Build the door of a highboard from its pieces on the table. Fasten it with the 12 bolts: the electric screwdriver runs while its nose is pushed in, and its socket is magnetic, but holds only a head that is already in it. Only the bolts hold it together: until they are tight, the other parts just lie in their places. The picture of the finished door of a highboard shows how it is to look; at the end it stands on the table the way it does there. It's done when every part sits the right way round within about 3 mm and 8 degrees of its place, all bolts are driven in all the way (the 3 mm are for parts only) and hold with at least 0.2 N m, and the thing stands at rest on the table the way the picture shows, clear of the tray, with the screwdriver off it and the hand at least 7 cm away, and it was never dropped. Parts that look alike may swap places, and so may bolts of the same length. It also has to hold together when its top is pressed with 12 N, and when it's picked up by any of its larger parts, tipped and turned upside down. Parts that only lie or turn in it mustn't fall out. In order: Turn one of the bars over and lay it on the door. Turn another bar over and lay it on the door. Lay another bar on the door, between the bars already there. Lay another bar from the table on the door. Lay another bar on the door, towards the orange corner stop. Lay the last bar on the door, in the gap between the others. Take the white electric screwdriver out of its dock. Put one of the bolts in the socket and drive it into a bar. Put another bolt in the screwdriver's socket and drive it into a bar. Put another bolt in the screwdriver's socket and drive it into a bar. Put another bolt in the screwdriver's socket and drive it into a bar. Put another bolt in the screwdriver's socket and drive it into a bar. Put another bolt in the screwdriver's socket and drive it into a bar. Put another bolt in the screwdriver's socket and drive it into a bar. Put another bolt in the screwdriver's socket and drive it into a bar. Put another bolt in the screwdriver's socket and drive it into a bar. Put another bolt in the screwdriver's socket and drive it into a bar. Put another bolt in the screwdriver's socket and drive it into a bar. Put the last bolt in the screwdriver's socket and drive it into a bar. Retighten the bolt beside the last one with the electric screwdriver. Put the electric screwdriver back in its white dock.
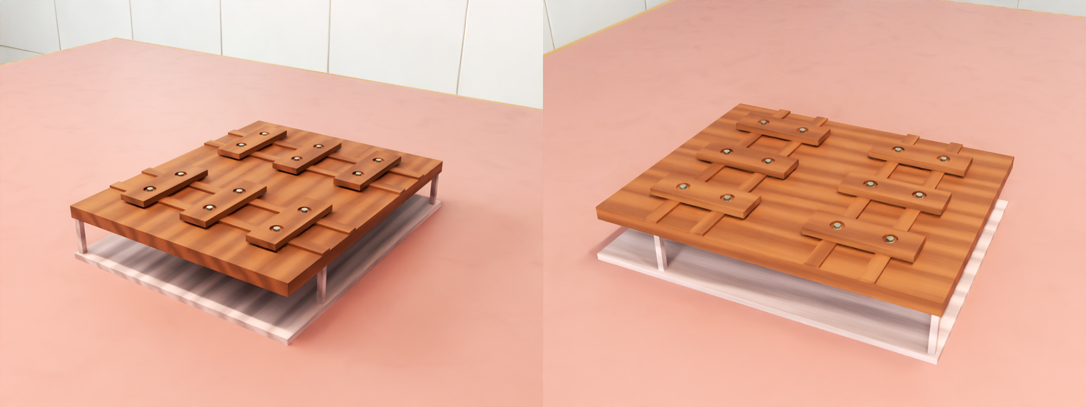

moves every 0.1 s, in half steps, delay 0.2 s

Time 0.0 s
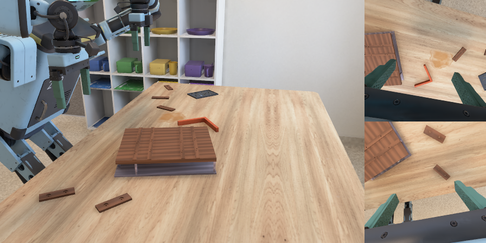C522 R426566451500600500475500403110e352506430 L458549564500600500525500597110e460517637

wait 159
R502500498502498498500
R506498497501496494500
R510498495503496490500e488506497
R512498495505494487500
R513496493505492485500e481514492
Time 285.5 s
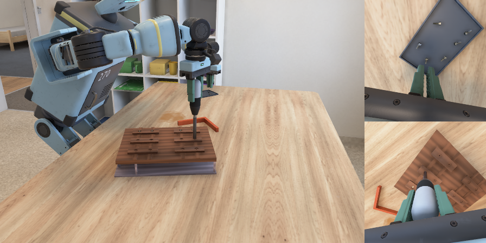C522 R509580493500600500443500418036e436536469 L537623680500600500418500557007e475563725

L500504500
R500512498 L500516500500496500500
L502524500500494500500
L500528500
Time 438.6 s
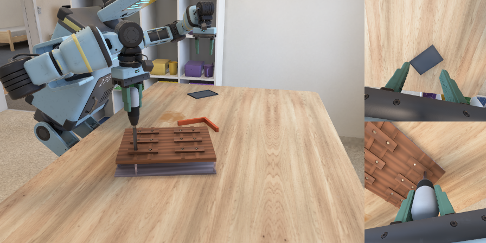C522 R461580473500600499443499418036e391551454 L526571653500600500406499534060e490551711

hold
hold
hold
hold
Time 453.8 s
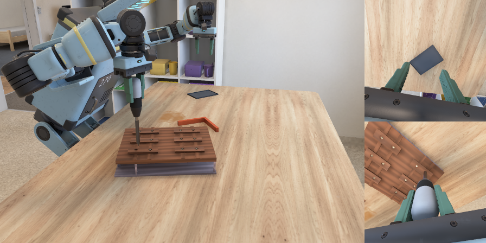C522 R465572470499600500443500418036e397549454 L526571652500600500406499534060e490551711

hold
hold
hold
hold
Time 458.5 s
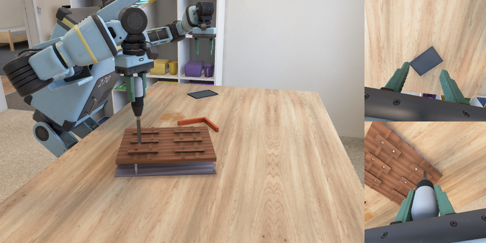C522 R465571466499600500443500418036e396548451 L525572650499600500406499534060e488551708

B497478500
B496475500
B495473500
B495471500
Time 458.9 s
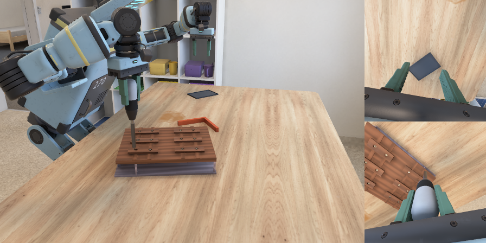C522 R461571458499600500443500418036e392548443 L521572641499600500406499534060e485551700

B495469500
B495467500
B494465500
B494463500
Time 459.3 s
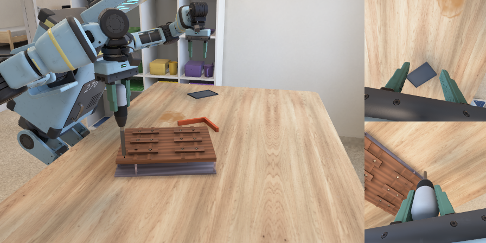C522 R455571445499600500443500418036e387548430 L516572628499600500406499534060e479551687

B494462501
B494462501
B493462500
B493462500
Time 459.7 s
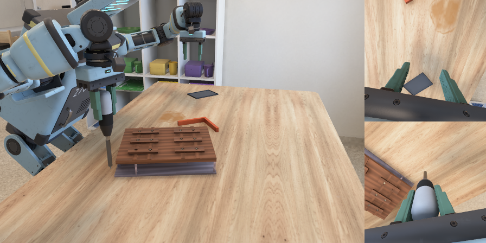C522 R448571430499600500443500418036e380548415 L508571613500600500406499533060e472551672

B494463500
B494463500
B494464500
B494466500
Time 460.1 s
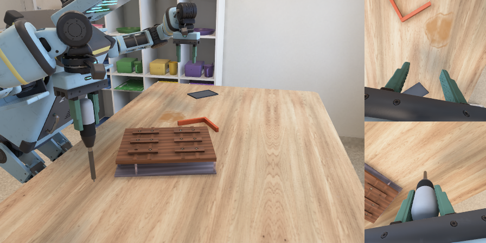C522 R441571414499600500443500418036e373548399 L501571597500600500406499533060e465551656

B495468500
B495470500
B495471500
B496474500
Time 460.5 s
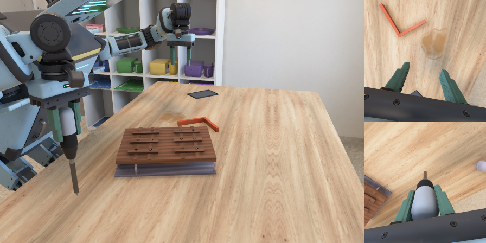C522 R435571401500600500443500418036e367548386 L495571584500600500406499533060e459551643

B496477500
B497480500
B497483500
B498487500
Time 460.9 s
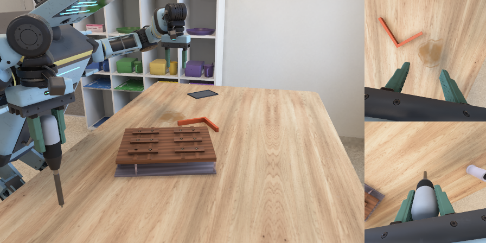C522 R431571391500600500443500418036e363548376 L491571574500600500406499533060e454551633

B498490500
B499494500
B500497500
hold
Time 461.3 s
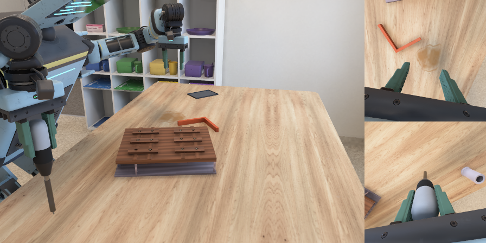C522 R429571387500600500443500418036e361548372 L489571570500600501406499533060e452551629

hold
hold
hold
hold
hold
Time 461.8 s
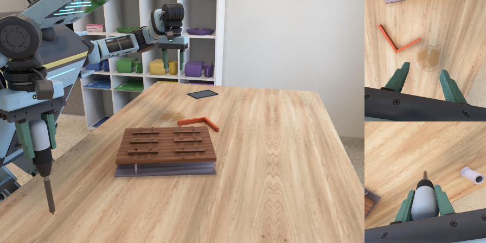C522 R429571387499600500443500418036e361548372 L489571570500600500406499533060e453551629

hold
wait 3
L500500500500500500540
L497502492500504500540
L492508481500508500540e502488496
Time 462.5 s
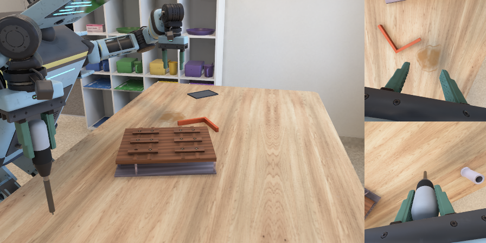C522 R429571387499600500443500418036e361548372 L489571570500600500406499533060e452551628

Re500500500 L484516457500516500529e505476489
L477524434500524500500e512468479
Re502506500 L470530419500532500500e522478464
L467528409498536500500
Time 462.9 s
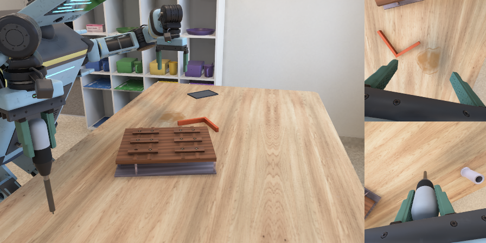C522 R429571387499600500443499418036e361548372 L487574563499600501409499542110e454547626

L464536407500536500500
L466532407498536500500e536502436
L466536405498538500500
L466536403500538500500
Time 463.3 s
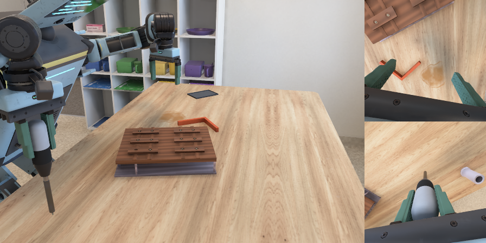C522 R429571387499600500443500418036e361548372 L479581543500600501424499565110e462546613

L466536403500536500500
L468534403498536500500e525508415
Re502506500 L466534405498538500500
L464532405500538500500
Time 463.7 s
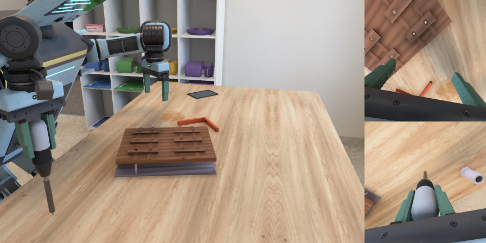C522 R429571386499600500443500418036e361549372 L472589521500600501445499584110e469548595

L466530403498536500500
L466538405498536500500
L469532409498536498500
L469532417500532500500
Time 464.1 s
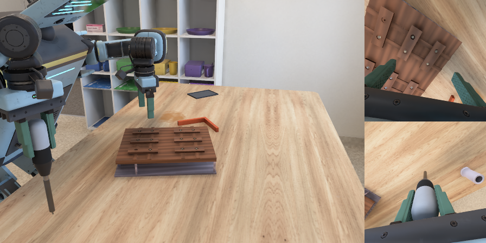C522 R429571386499600500443500418036e361549372 L465597500499600501471499596110e471551574

L477526436500524500500
L484516457498518500500
L492508479
L497504492
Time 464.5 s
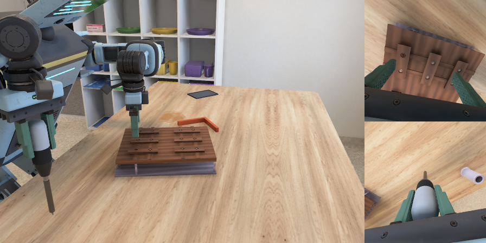C522 R429571386499600500443500418036e361549372 L459603484500600501493499600110e469554559

L500502500500500498500
hold
L500498500
hold
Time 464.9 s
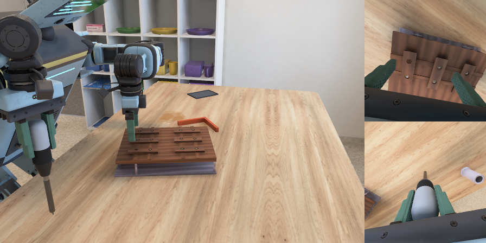C522 R429571387499600500443500418036e361549372 L459604482500600500495500600110e469554558

hold
hold
hold
hold
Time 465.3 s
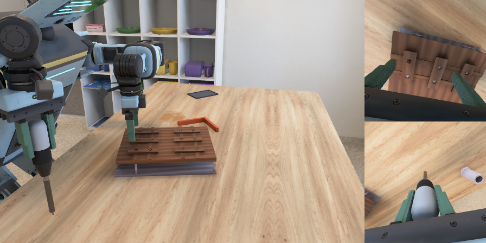C522 R429571387499600500443500418036e361549372 L459604482500600500495500600110e469554558

hold
hold
hold
hold
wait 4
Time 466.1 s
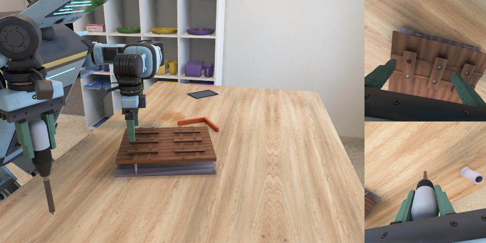C522 R429571387499600500443500418036e361549372 L459604482500600500495500600110e469554558

hold
hold
hold
hold
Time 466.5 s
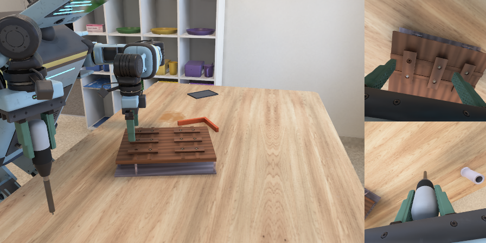C522 R429571387499600500443500418036e361549372 L459604482500600500495500600110e469554558

hold
hold
hold
hold
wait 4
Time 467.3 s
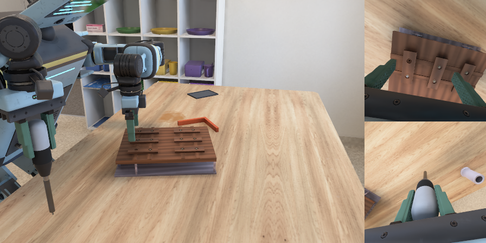C522 R429571387499600500443500418036e361549372 L459604482500600500495500600110e469554558

hold
hold
hold
hold
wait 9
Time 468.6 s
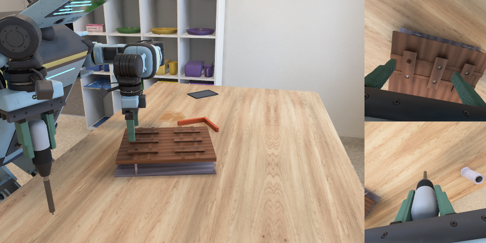C522 R429571387499600500443500418036e361549372 L459604482500600500495500600110e469554558

hold
hold
hold
hold
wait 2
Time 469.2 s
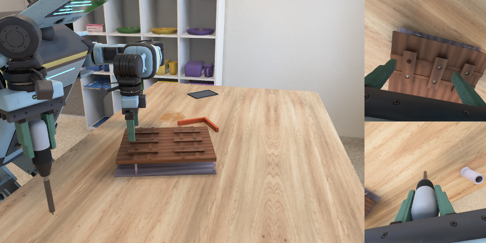C522 R429571387499600500443500418036e361549372 L459604482500600500495500600110e469554558

hold
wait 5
L500508500
L500520500
L502528500
